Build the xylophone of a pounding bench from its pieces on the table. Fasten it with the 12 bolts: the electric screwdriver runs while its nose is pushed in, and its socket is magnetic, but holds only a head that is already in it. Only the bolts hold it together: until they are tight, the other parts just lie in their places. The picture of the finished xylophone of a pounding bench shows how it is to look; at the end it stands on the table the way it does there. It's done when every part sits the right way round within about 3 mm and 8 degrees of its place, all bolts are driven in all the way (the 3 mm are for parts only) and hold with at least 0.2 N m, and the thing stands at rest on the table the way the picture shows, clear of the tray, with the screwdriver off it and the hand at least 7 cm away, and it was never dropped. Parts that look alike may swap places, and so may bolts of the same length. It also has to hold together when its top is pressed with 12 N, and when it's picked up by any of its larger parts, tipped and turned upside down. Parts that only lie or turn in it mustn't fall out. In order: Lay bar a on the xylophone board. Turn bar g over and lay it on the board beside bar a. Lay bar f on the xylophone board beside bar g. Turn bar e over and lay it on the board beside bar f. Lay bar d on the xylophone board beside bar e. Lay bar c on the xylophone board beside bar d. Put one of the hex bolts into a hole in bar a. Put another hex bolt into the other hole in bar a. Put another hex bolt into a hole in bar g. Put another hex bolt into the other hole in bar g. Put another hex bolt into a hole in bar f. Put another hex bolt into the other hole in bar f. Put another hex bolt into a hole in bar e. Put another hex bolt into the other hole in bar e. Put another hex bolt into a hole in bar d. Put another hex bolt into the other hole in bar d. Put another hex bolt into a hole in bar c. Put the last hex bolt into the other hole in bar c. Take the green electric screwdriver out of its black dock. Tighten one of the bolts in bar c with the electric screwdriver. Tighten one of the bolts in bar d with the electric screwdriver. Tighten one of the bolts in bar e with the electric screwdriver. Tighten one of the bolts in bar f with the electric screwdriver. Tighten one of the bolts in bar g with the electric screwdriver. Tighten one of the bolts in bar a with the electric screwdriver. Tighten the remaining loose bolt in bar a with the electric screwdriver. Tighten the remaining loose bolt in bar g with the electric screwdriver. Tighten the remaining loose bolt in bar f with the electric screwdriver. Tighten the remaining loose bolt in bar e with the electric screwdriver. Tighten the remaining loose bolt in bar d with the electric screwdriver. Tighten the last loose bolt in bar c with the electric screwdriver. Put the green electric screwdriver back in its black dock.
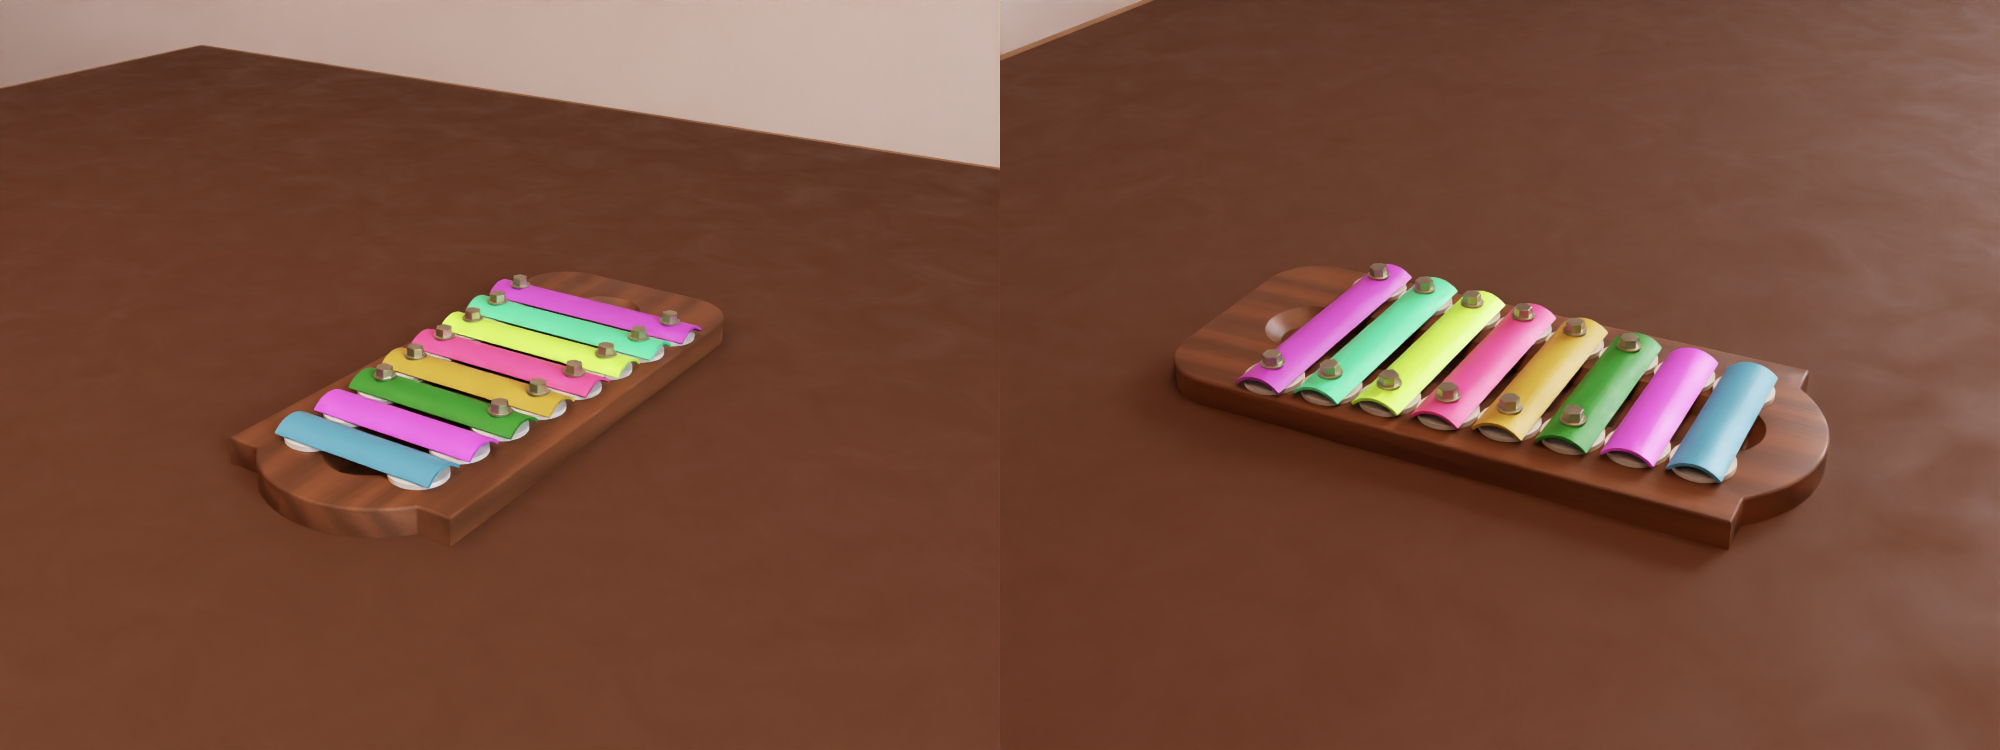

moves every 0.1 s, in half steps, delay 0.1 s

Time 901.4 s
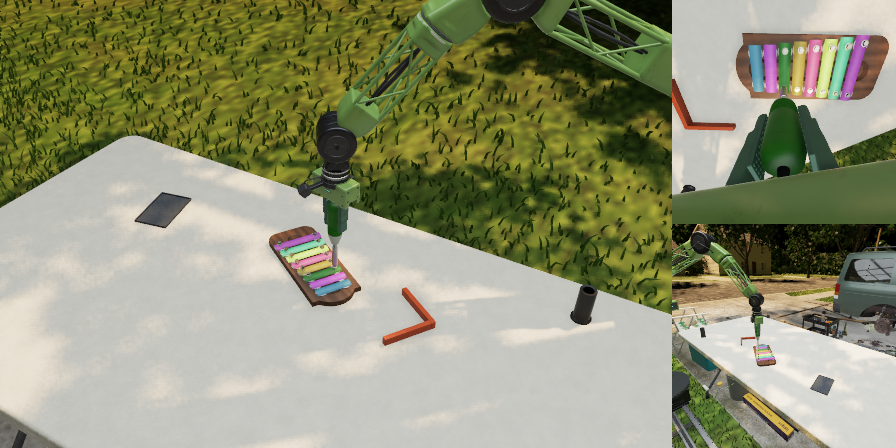C536 R499745584500600502427499569035e581598585

R499502502501474498500
R499502502501490498500
R501504502500498500500
R502506501
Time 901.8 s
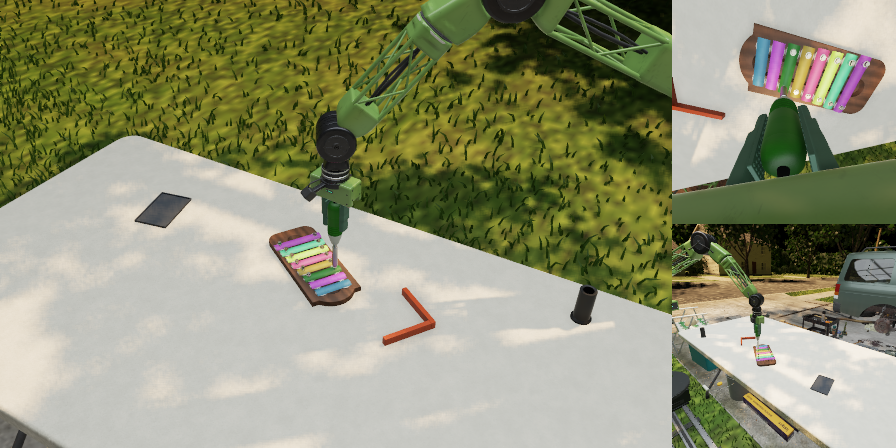C536 R499745584500600501418499557035e581598586

R502506501
hold
hold
hold
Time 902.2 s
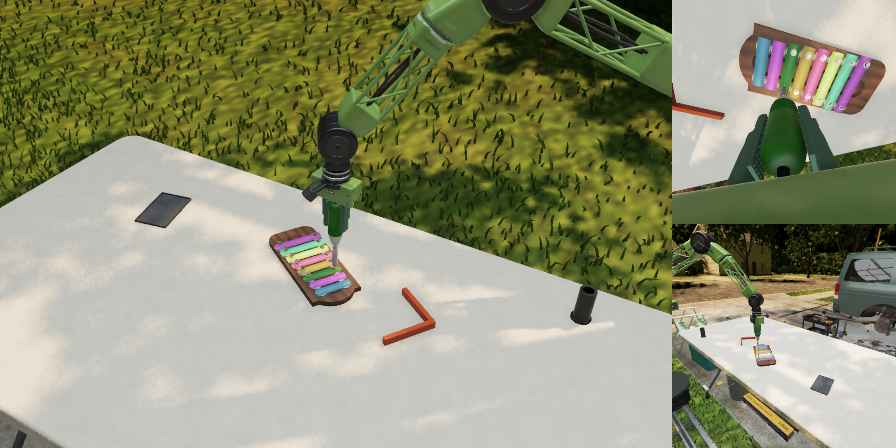C536 R500745585500600501418499557035e581598586

hold
hold
hold
R498502501
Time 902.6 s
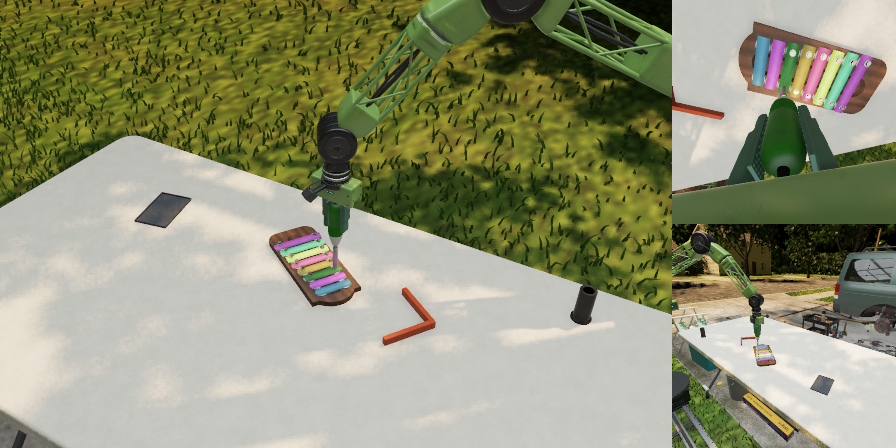C536 R500746585500600502418499557035e581598586

hold
R498506501
R500506500
R498508499
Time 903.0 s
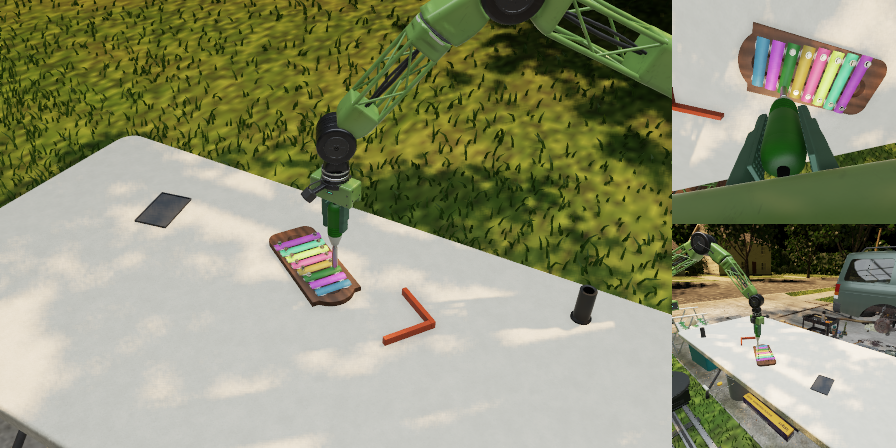C536 R499746585500600501418500557035e581599586

R499508498
R499508498
R501508498
R502508501
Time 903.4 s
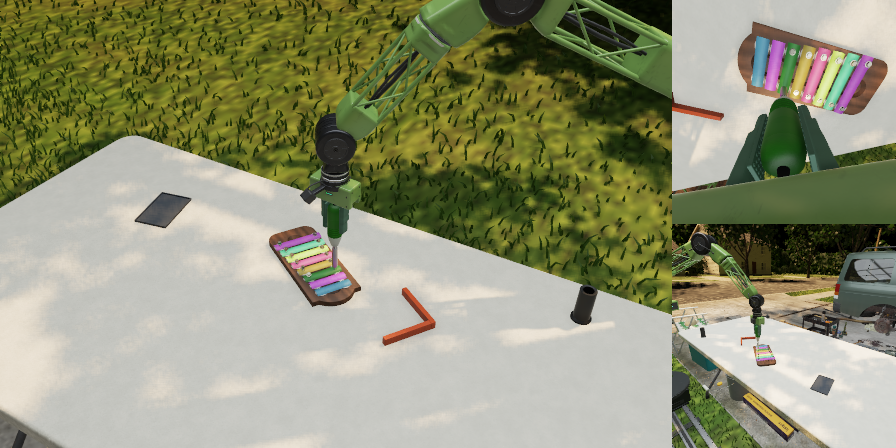C536 R499746584501600502418499557035e580600585

R499508502
hold
hold
R500508500
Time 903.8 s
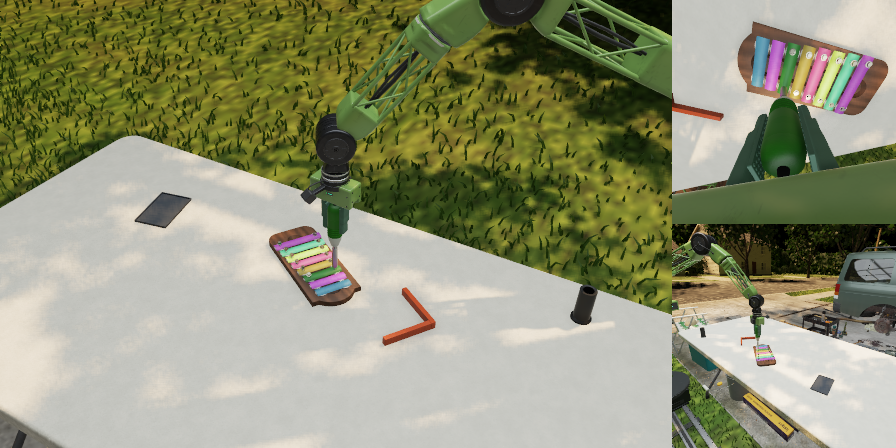C536 R499747585501600501418500557035e580600586

hold
hold
hold
hold
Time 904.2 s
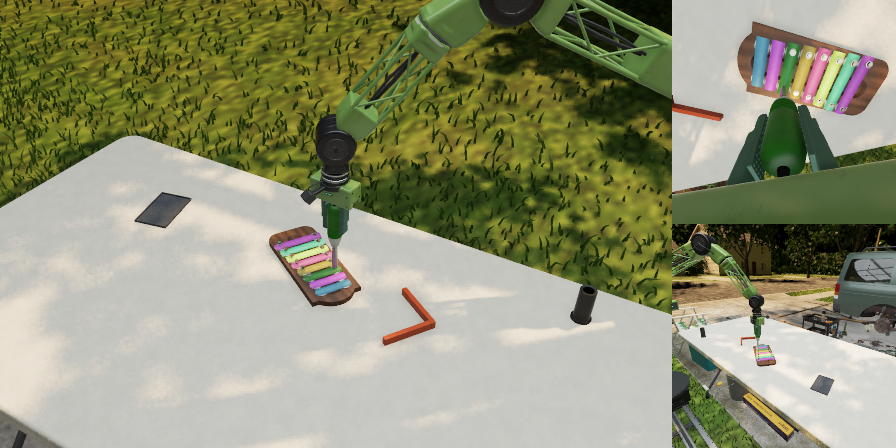C536 R499747585501600501418500557035e580600586

hold
hold
R500508500
hold
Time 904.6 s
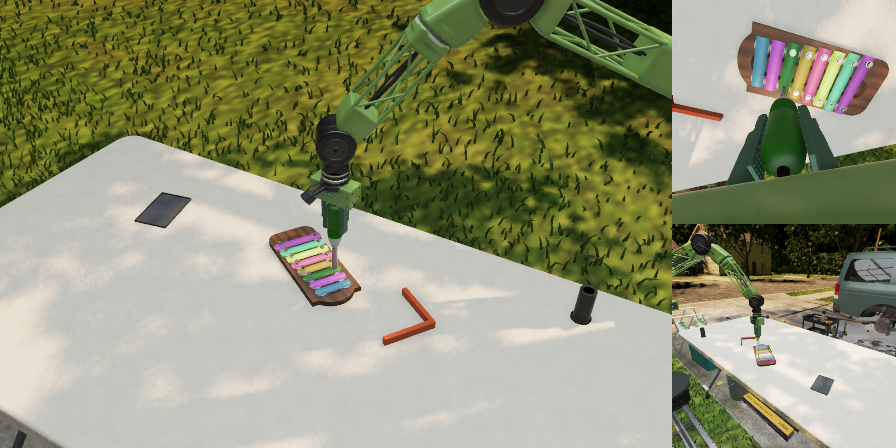C536 R499747585500600501418500557035e580600586

R500508500
R500508500
R500510500
R500510500
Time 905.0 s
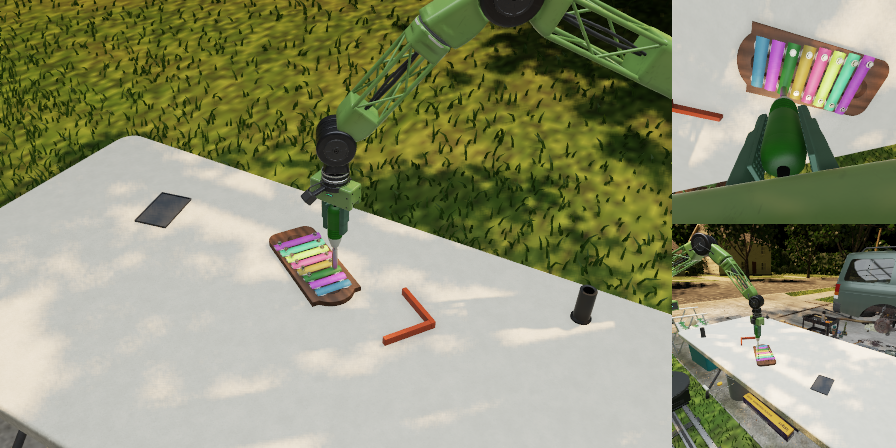C536 R499747585500600501418499557035e580600586

R502510501
hold
R499508502
R499508502
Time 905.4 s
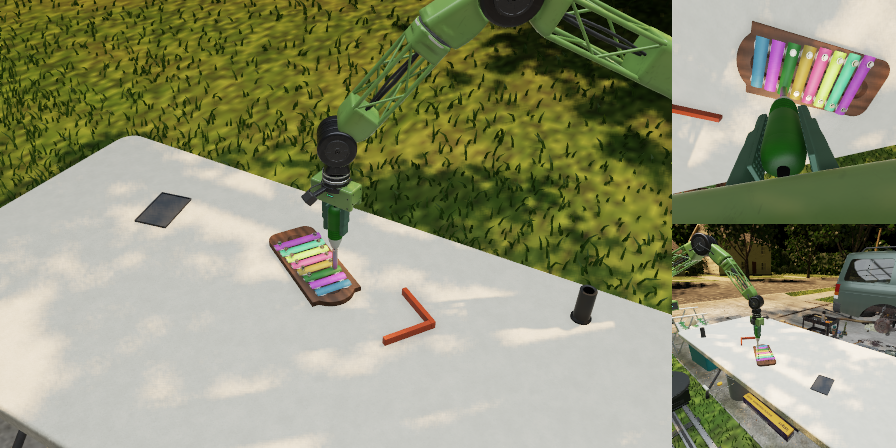C536 R499748585500600501418499557035e580600586

hold
hold
hold
hold
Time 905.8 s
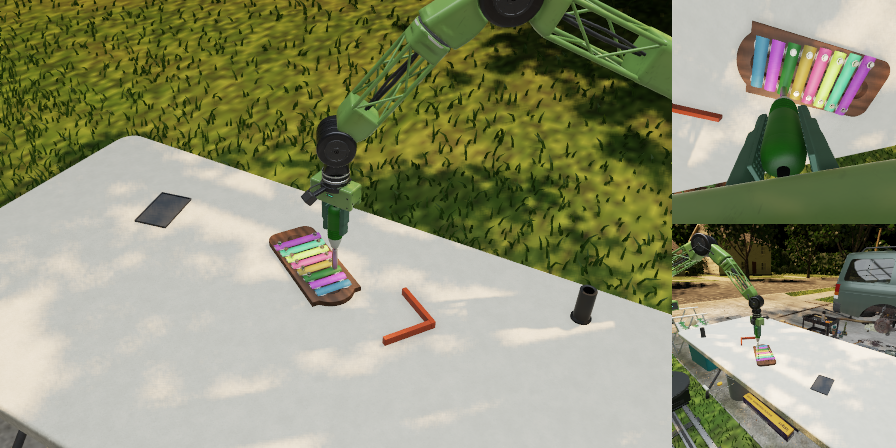C536 R499748585500600501418500557035e580600586

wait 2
R500504500
R501496498
R501492498
R500496500
R500494500
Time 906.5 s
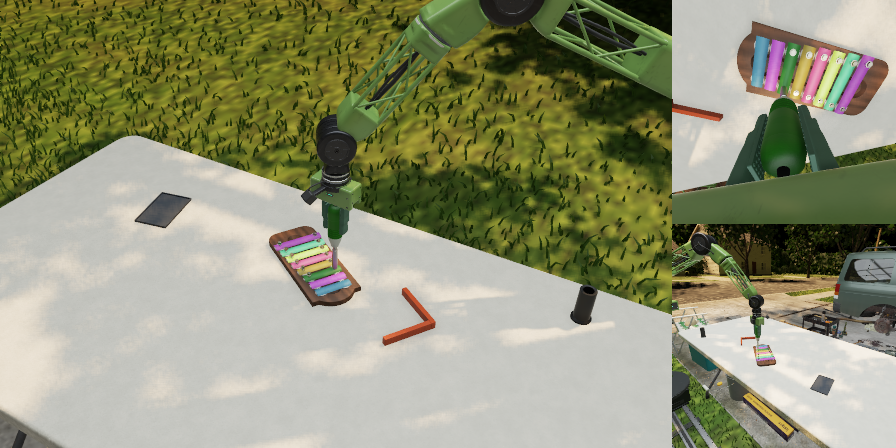C536 R499747585500600502418499557035e581600585

R501492498
R501492498
R500492500
R499494502
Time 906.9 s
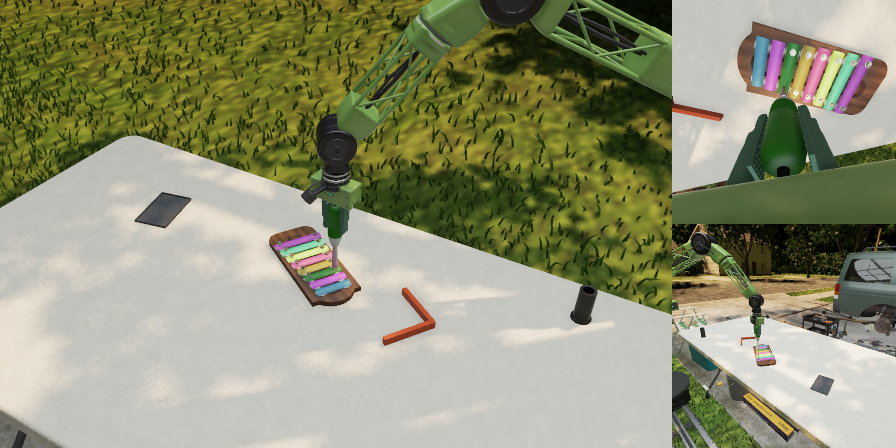C536 R499746584500600502418499557035e581599585

hold
R500494500
R498492499
R498492499
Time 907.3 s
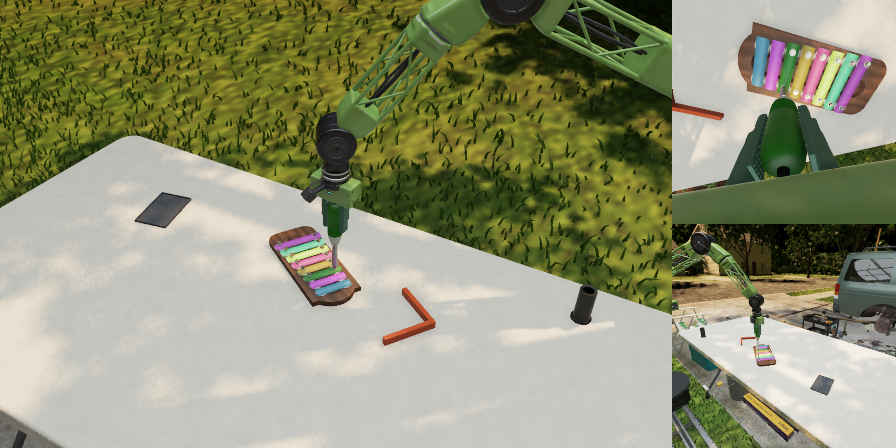C536 R499745585500600501418499557035e581599586

hold
hold
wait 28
R499494498
R490484493
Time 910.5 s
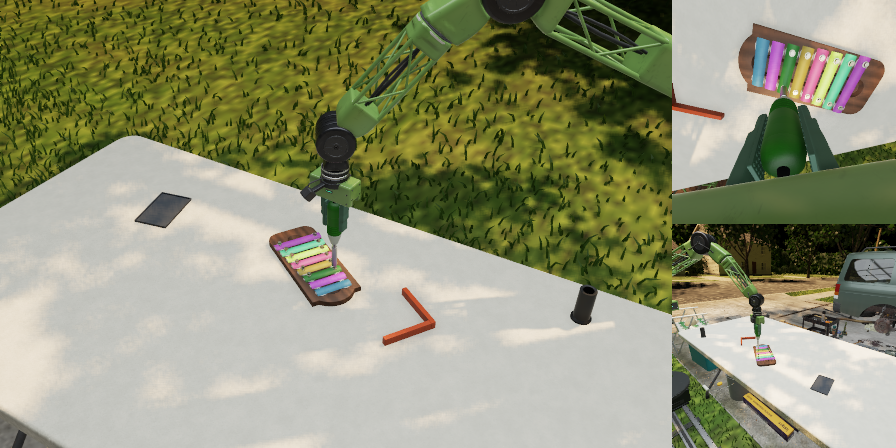C536 R499745584500600501418499557035e581598585

R477476485
R457482474
R447494467
R450500470
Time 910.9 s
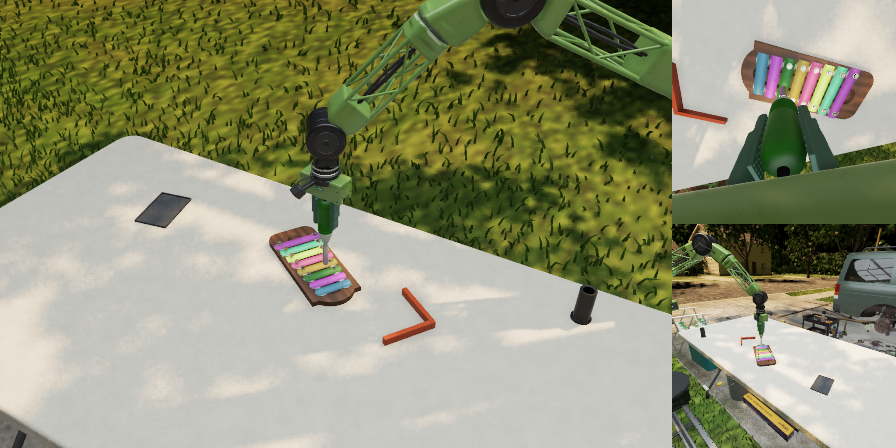C536 R490741579501600501418500557035e579603582

R463496477
R473492486
R482496491
R487498494
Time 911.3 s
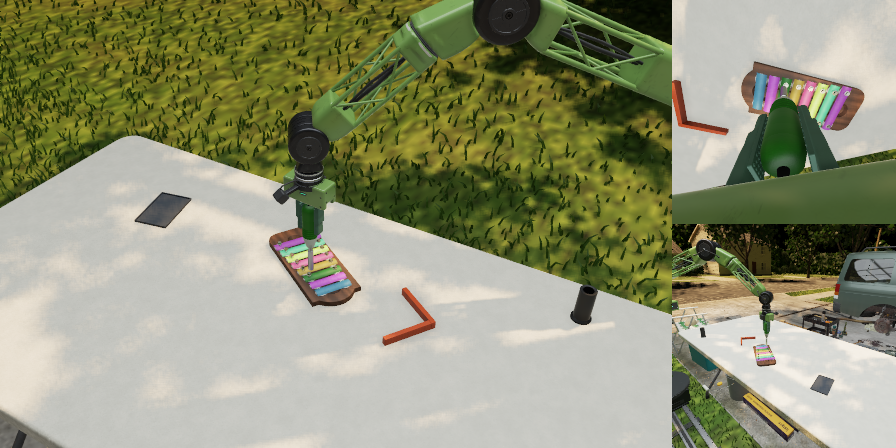C536 R484741576500600501418500557035e577608580

R491498495
hold
hold
hold
hold
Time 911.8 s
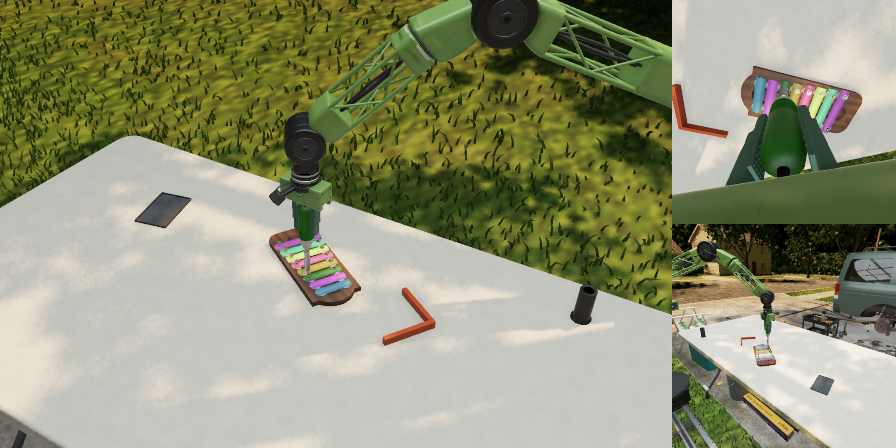C536 R483741575500600501418499557035e577609580

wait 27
R503502505
R508506510
R506508510
R503508505
R499508502
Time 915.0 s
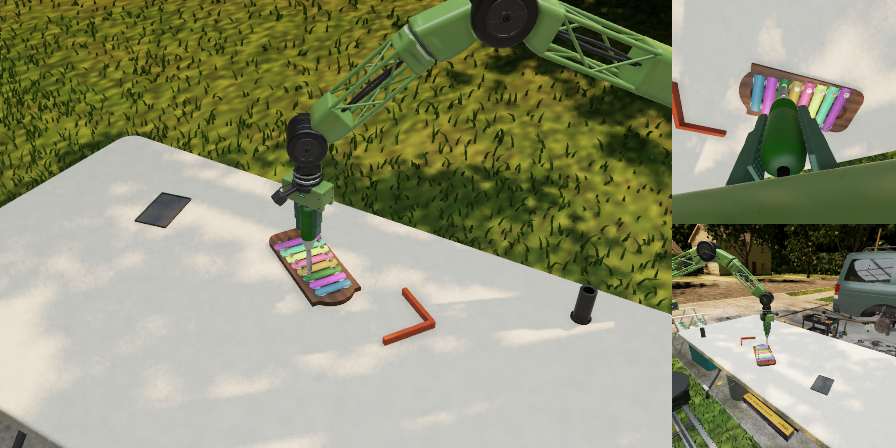C536 R484743577500600501418499557035e577609581

R499506502
R500504500500512500500
R501502498500528500500
R499500498500536500500
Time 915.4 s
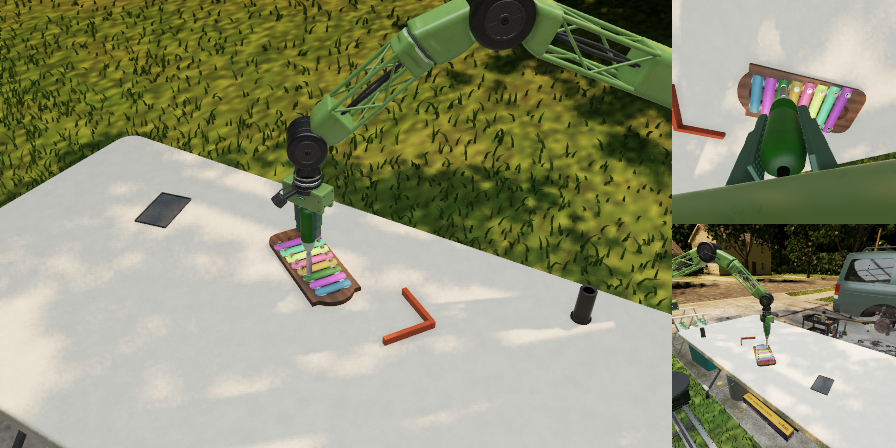C536 R484745577500600501422499562035e576610581

R498500499500536500500
R501500498500534500500
R502500499500536500500
R502500499500536500500
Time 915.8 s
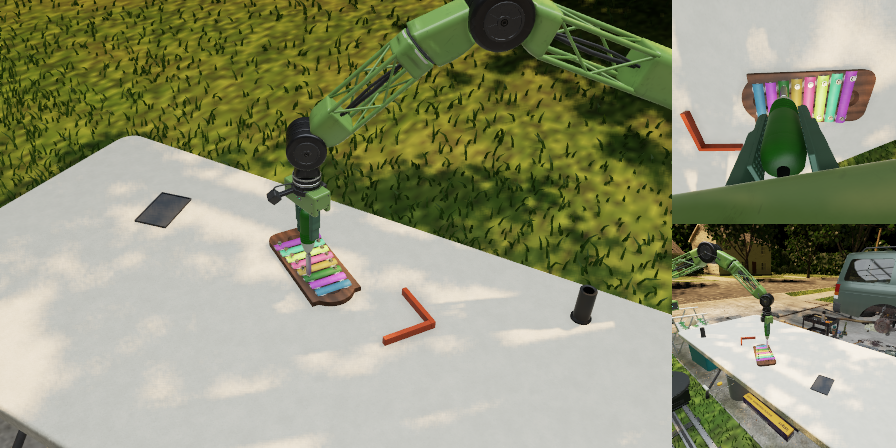C536 R484745577501600501442499581035e576610581

R502500501498536499500
R502502501498536499500
R501502502500536500500
R499502502501534498500
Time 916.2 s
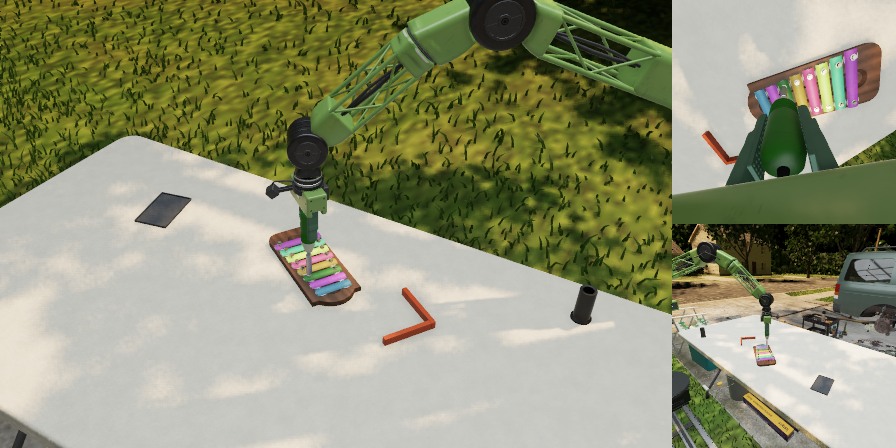C536 R485745577501600501467500594035e576610581

R498500501501534498500
R498502499500536500500
R500502500500536500500
R502502501500524500500
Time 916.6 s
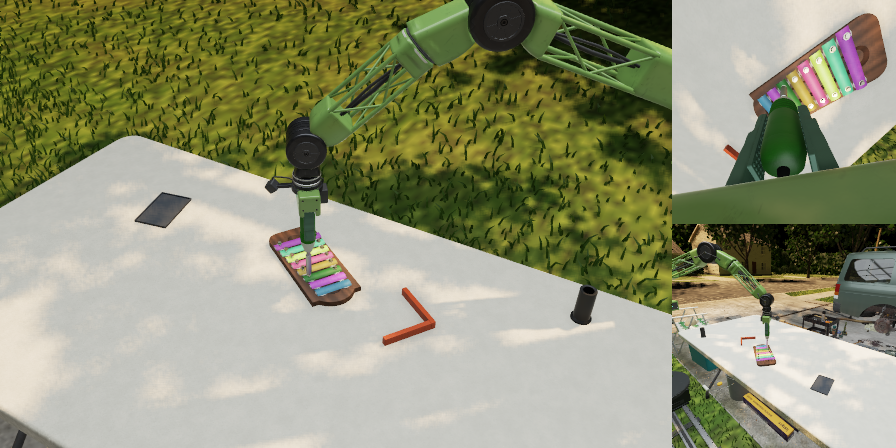C536 R485745577501600500491500600035e576610581

hold
R502504501
hold
R500504500
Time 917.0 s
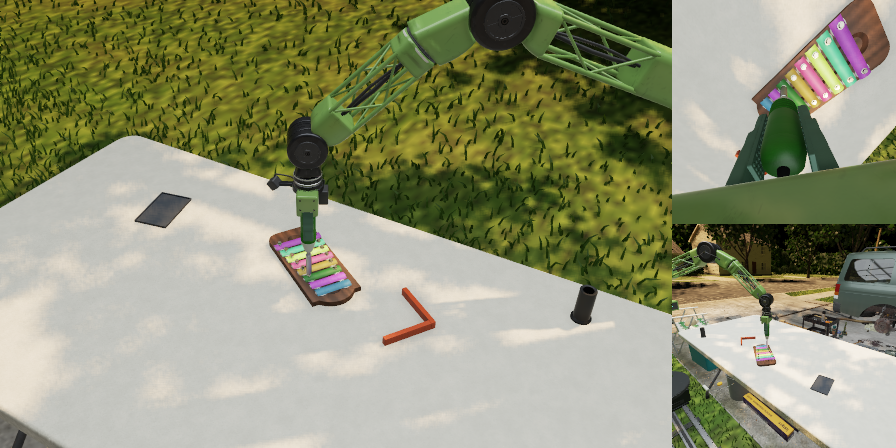C536 R485745577501600500501500600035e576610581

hold
hold
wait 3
R502500501
R502498501500492500500
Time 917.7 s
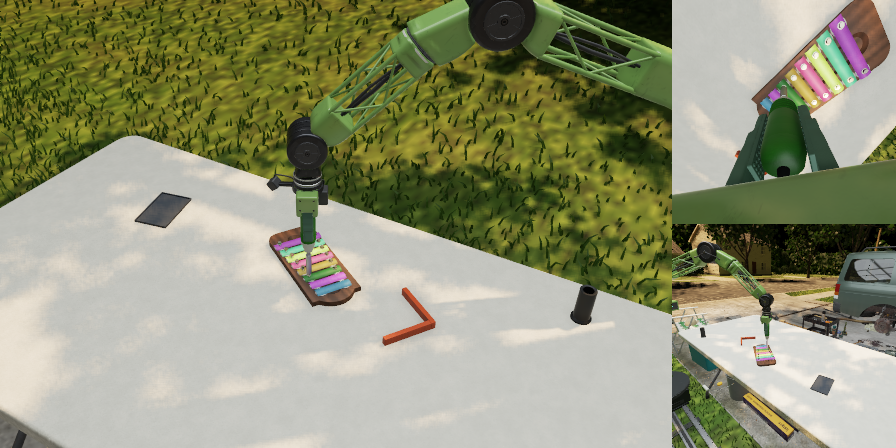C536 R485745577501600500501500600035e576610581

R502498501501478498500
R500498500501468498500
R499498502500464500500
R499500502500464500500
